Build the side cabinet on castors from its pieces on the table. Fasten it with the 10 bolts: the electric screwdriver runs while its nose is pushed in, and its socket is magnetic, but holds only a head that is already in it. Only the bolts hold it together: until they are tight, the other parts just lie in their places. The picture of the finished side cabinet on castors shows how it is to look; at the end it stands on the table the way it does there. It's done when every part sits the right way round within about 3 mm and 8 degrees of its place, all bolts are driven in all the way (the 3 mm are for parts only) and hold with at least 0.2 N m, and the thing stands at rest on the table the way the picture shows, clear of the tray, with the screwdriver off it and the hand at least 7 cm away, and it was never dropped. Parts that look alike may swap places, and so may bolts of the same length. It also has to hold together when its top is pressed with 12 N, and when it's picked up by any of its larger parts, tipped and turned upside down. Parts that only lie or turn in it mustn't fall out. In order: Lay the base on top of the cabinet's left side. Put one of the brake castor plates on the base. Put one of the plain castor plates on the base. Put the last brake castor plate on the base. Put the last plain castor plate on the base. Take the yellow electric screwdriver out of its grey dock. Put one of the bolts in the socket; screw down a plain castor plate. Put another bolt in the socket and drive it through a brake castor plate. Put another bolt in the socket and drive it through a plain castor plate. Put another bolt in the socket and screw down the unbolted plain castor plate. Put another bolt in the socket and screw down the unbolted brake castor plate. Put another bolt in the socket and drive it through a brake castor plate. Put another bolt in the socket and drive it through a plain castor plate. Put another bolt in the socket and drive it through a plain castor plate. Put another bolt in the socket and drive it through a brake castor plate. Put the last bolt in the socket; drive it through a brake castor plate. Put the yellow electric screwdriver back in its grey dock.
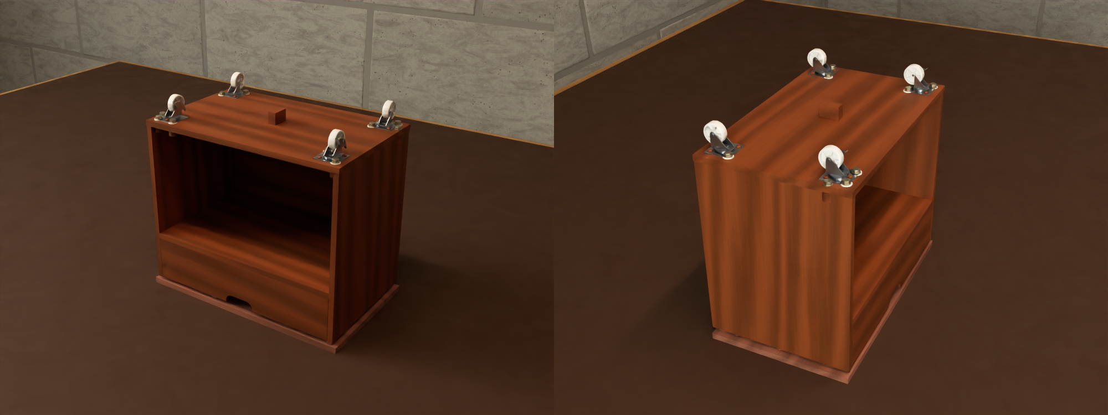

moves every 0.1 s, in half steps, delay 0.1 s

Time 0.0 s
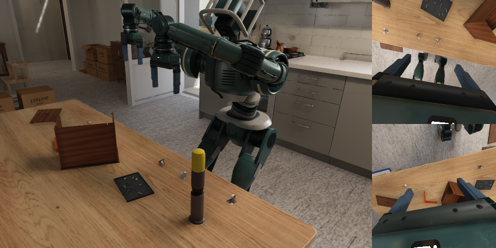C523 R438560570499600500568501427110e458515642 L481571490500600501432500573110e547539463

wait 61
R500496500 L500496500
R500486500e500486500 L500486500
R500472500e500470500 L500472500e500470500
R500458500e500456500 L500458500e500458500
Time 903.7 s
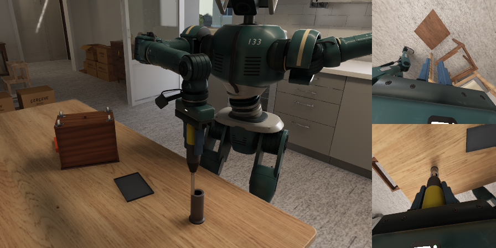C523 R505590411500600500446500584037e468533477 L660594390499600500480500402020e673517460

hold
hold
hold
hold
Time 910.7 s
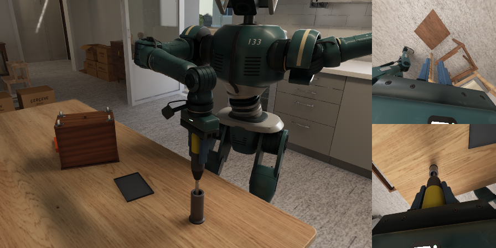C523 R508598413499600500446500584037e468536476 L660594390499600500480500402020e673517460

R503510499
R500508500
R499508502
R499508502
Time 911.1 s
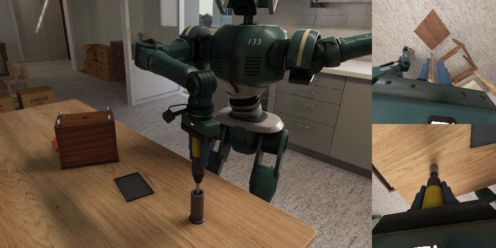C523 R508600413500600500446500584037e469538476 L660594390499600500480500402020e673517460

R500508500
R500508500
R500508500
R500508500
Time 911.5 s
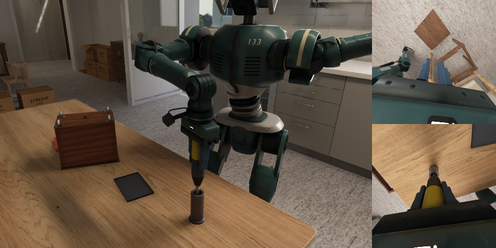C523 R508603413499600500446500584037e469539476 L660594390499600500480500402020e673517460

R500508500
R502508501
R502508501
R501508498
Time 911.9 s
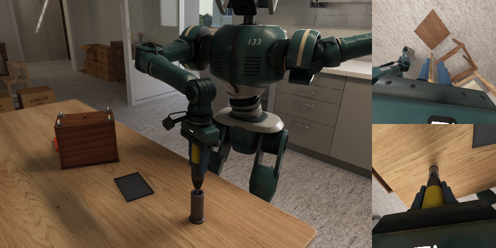C523 R508605413499600500446500584037e469540476 L660594390499600500480500402020e673517460

R501510498
R500510500
R499508502
R499508502
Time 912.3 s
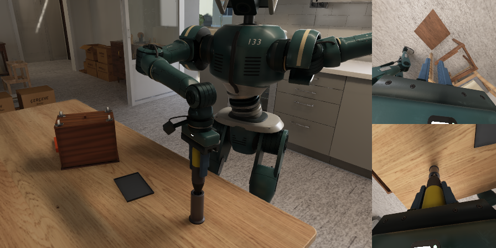C523 R508608412499600500446500584037e469542476 L660594390499600500480500402020e673517460

R500508500
R498508499
R499506502
R501506503
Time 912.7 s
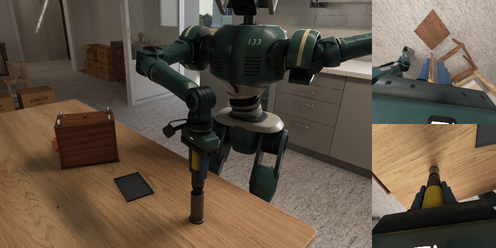C523 R508610412499600500446500584037e469543476 L660594390499600500480500402020e673517460

R502504501
R500502500
R500502500
R500502500
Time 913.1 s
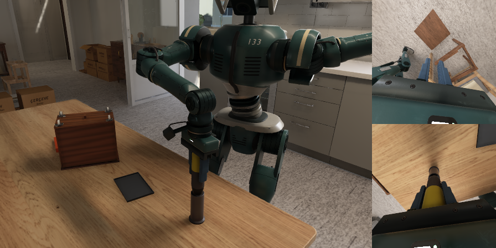C523 R508612413499600500446500584037e469544476 L660594390499600500480500402020e673517460

R500498500
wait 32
R499500502500500500525
hold
hold
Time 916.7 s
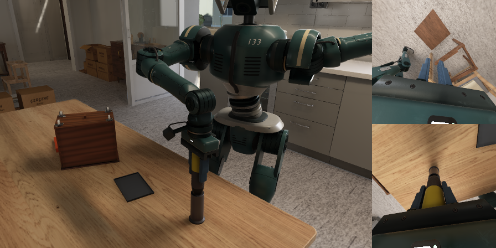C523 R508612413500600500446500584042e469544476 L660594390499600500480500402020e673517460

hold
hold
hold
R500494500
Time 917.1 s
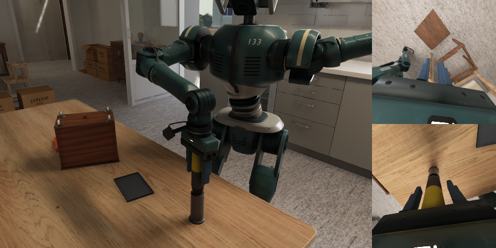C523 R508612413499600500446500584062e469544476 L660594390499600500480500402020e673517460

R500482500
R499464502
R499444502
R499430502
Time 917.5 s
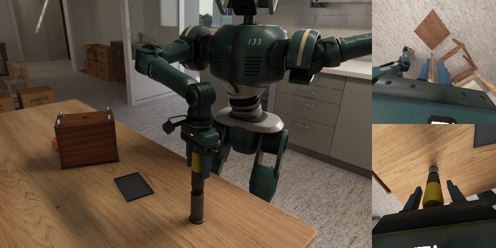C523 R508606413499600500446500584062e469541476 L660594390499600500480500402020e673517460

R499424502
R498424499
R497424497
R499432497
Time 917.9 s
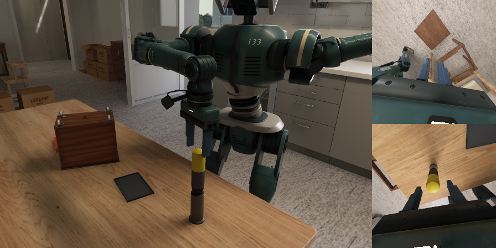C523 R508589413499600500446500584062e468533477 L660594390499600500480500402020e673517460

R503452499
R502472501
hold
R500498500
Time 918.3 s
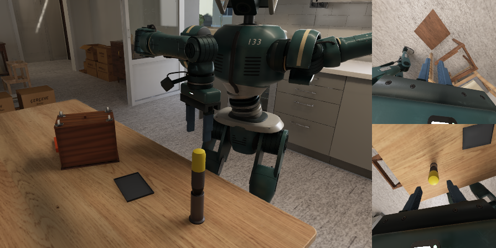C523 R508580413500600500446500584062e469528477 L660594390499600500480500402020e673517460

hold
hold
hold
hold
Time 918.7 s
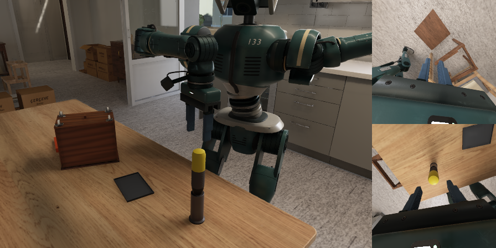C523 R508580413500600500446500584062e469527477 L660594390499600500480500402020e673517460

hold
hold
hold
hold
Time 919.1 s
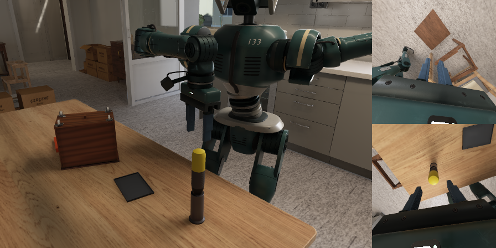C523 R508580413499600500446500584062e469527477 L660594390499600500480500402020e673517460

done
